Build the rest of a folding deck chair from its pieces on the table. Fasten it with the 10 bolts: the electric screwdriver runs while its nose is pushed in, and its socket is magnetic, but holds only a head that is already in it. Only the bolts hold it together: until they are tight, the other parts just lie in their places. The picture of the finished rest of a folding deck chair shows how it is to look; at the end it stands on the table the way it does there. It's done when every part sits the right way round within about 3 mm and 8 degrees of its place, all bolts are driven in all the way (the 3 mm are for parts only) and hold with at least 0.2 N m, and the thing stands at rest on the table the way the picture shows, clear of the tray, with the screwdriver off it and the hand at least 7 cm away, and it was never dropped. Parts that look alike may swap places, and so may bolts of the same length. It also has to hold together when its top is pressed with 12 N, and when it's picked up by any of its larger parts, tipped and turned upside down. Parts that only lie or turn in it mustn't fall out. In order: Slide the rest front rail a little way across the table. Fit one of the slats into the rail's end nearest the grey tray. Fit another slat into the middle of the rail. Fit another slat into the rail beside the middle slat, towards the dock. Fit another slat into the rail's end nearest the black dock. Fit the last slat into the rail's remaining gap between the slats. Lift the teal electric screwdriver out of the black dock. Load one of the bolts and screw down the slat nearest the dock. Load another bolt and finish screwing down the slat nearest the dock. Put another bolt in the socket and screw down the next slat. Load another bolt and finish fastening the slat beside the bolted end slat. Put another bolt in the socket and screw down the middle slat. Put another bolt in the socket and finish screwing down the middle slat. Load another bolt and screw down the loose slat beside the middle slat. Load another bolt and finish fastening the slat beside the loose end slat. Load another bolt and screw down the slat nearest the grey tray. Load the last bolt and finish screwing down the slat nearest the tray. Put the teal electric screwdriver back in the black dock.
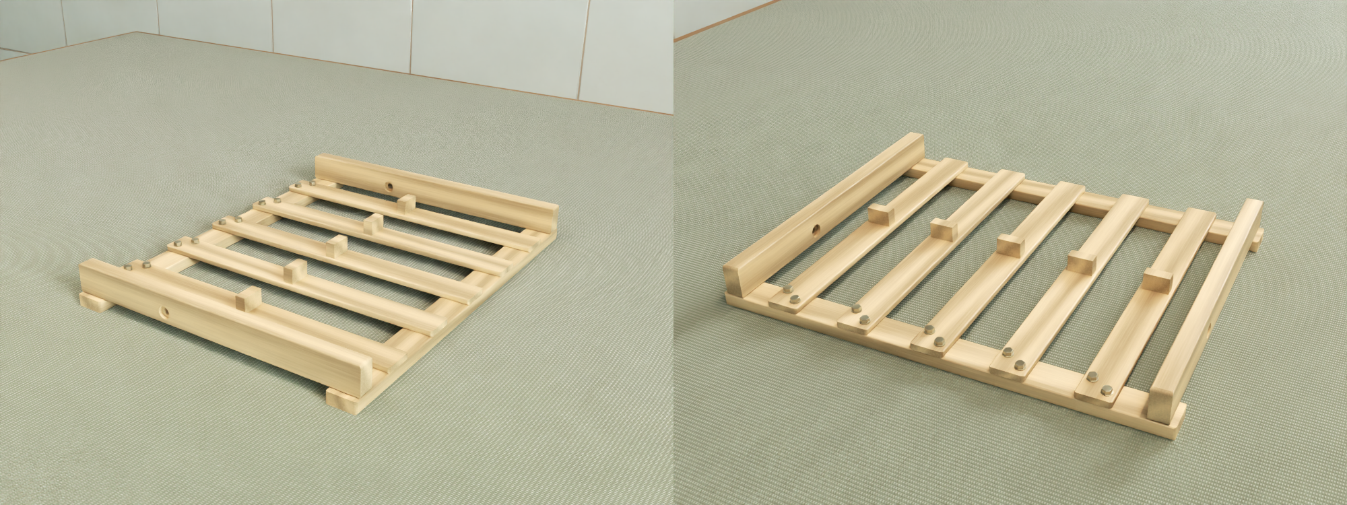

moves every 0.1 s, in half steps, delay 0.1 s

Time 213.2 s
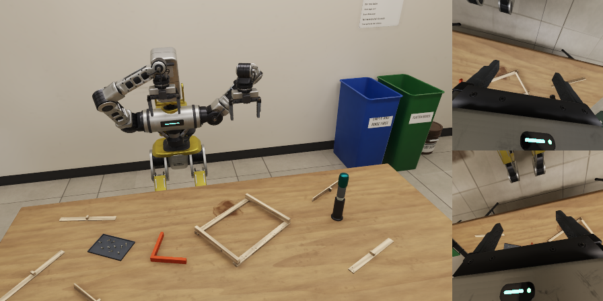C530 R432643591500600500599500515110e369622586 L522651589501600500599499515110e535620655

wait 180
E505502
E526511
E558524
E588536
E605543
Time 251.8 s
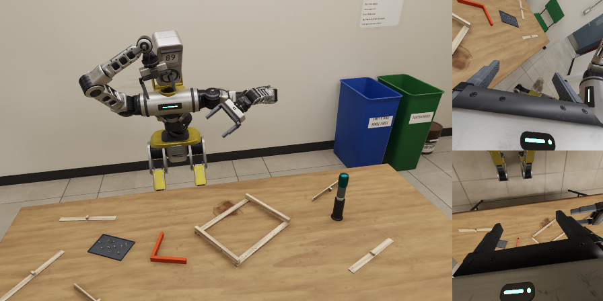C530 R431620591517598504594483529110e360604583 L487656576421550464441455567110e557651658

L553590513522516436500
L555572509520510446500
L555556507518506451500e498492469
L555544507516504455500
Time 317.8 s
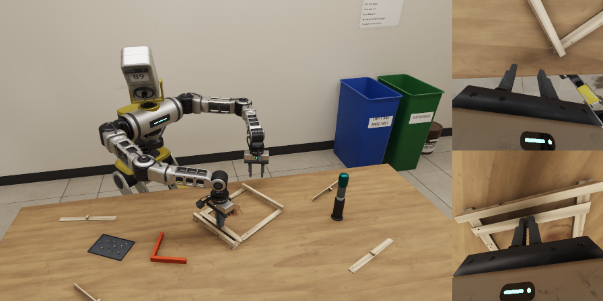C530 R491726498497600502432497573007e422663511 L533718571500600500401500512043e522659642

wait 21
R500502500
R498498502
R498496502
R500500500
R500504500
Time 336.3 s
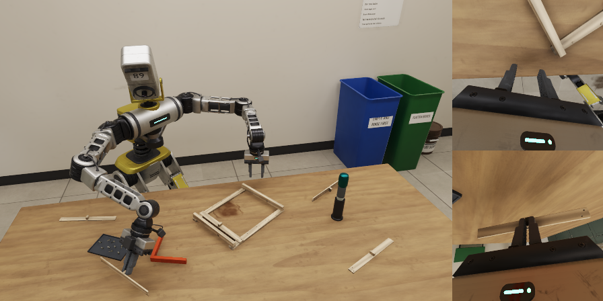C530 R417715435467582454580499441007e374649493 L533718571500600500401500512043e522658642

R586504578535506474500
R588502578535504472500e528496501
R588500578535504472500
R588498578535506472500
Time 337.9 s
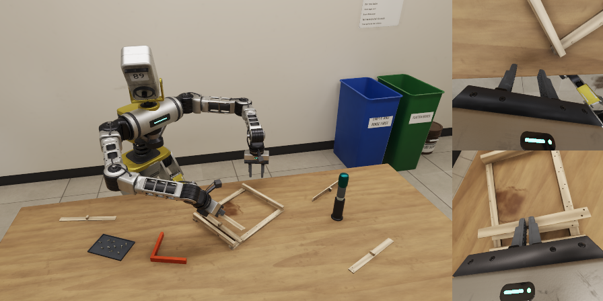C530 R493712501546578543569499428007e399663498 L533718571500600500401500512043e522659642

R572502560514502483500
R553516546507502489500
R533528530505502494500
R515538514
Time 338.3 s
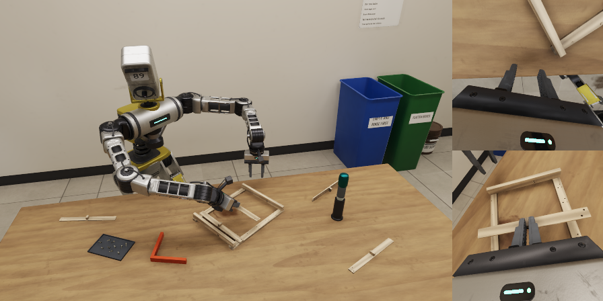C530 R509713515557565551567499426007e408669503 L533718571500600500401500512043e522659642

R506542505
R502538500
R500528500
hold
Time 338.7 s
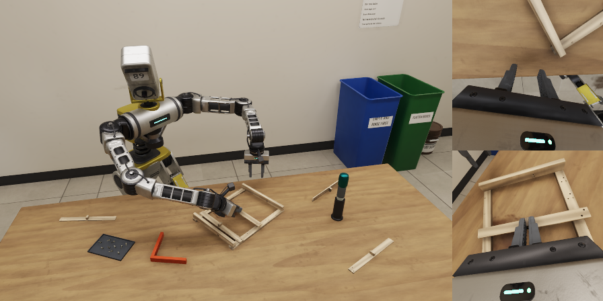C530 R511721516557564551567499426007e411674506 L533718571500600500401500512043e522659642

hold
hold
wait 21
R500504502500500498500
R500506504502500498500
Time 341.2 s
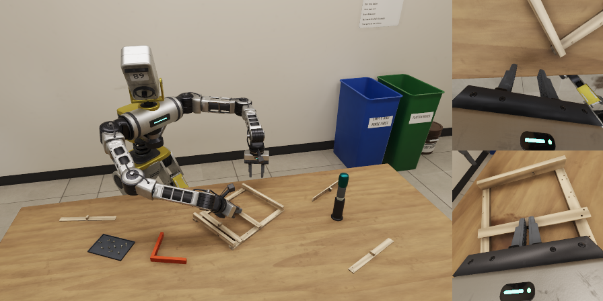C530 R511722515557564551567499426007e411675506 L533718571500600500401500512043e522659642

R500506502502500498500
R500504500
R500504500
R500506500
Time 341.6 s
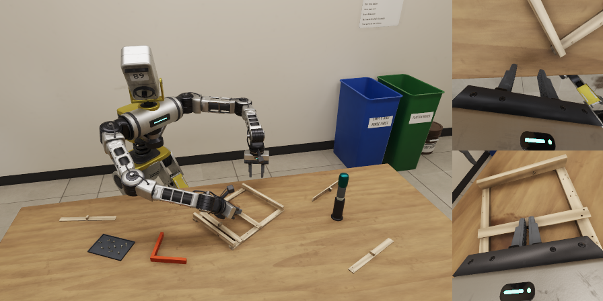C530 R511723516558563552567499426007e410676506 L533718571500600500401500512043e522659642

R500506500
R500506500
hold
hold
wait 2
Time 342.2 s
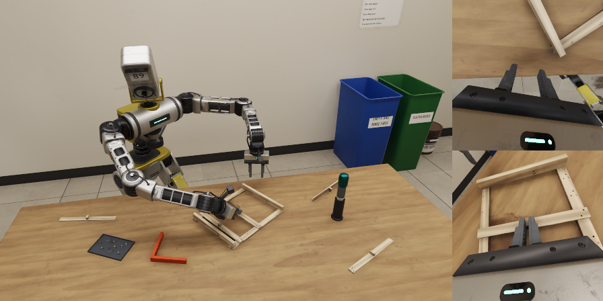C530 R511724516558563552567499426007e410676506 L533718571500600500401500512043e522659642

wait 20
R500502500
R500498500500500498500
R498494500
R498496500498500498500
R500500500
R500506500
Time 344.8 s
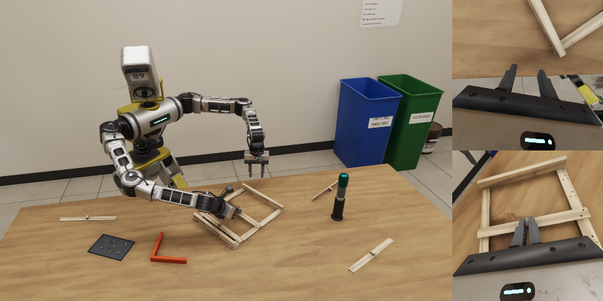C530 R510723516559563552567498426007e409676506 L533718571500600500401500512043e522659642

R500508500
hold
R500504500500500500500
hold
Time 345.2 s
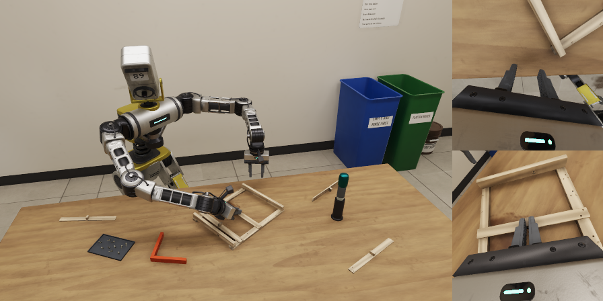C530 R510724516559562552567498426007e410677506 L533718571500600500401500512043e522659642

hold
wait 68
R500502500500500500517
hold
hold
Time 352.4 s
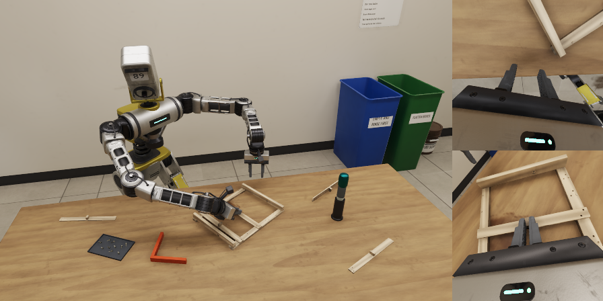C530 R510724516559562552567498426021e410677506 L533718571500600500401500512043e522659642

hold
hold
R500488500
R500472500
R500456500
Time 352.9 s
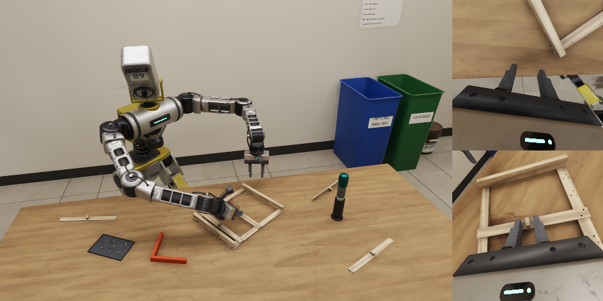C530 R510723516559562552567498426024e409677506 L533718571500600500401500512043e522659642

R500446500
R500450500e495468487
R500462500
R500480498
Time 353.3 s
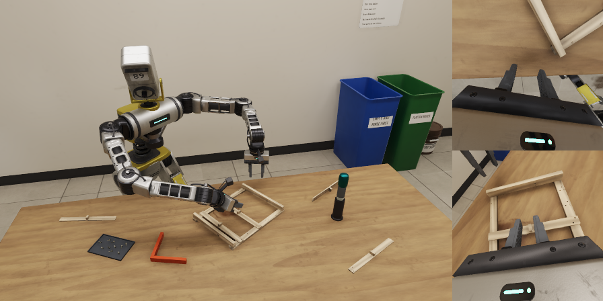C530 R510714516559562552567498426024e408671503 L533718571500600500401500512043e522659642

hold
hold
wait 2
B499500502
R505500507500498500500 L501500506500498500500 B498500509
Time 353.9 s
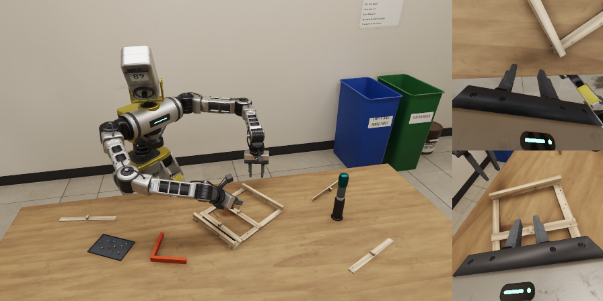C530 R510710516559562552567498426024e408669503 L533718571500600500401500512043e522659642

R514500516500496500500 L506500519500496500500 B495500519
R523500527500494500500 L512500532500494500500 B492500530
R527498536500492500500 L513500540500492500500 B490500540
R528498539498492500500 L509500544500490500500 B488499549
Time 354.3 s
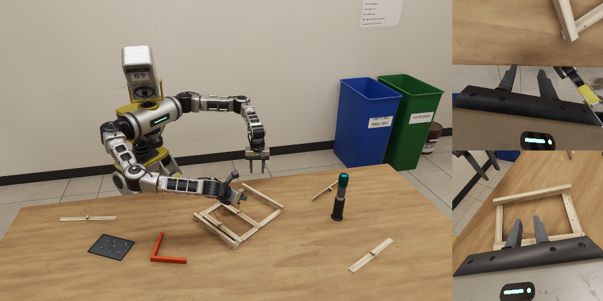C530 R517711526554562557573498432024e416670507 L535718583500600500400500504043e519659653

R527500538498492500500 L508502542500490500500 B486499557
R520500536500492500500 L505500538500492500500 B483499564
R517500534500492500500 L503500534500494500500 B482499570
R513500530500494500500 L500500532500494500500 B481499574
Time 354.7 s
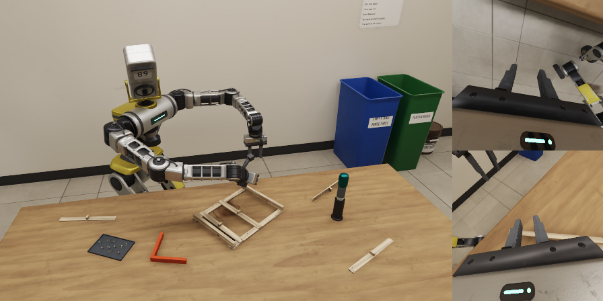C530 R530710559540562568587498451024e436669522 L535718619500600500402500481043e505658684

R510500523500496500500 L498500525 B481499577
R506500516 L498500519500496500500 B480498579
R503500511500498500500 L497500510 B480498579
R500500504 B481499577
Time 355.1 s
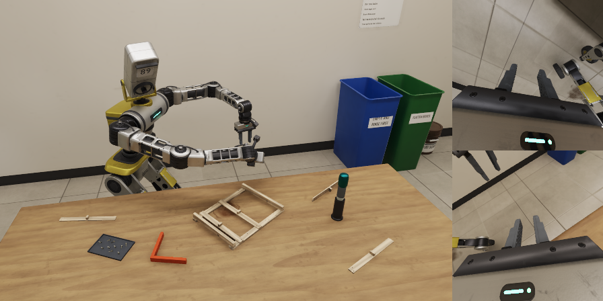C530 R534710596523562575596498473024e453669543 L525718655500600500409500458043e477658716

R500500497 L501500498 B482499574
R500500487500502500500 L505500491500502503500 B482499569
R501500482500504500500 L505498483501504501500 B484499563
R502500476500506500500 L509498477500504500500 B486499556
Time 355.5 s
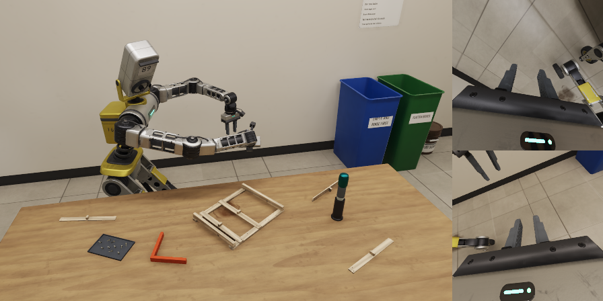C530 R528710636502562578600498498024e462669561 L504719690500600500423500436043e447658734

R503502470500506500500 L516500475500506500500 B488499548
R504502463500506500500 L518500472500506500500 B490500539
R505500461500508500500 L519500468500508500500 B493500529
R508500457500508500500 L521502465500508500500 B495500518
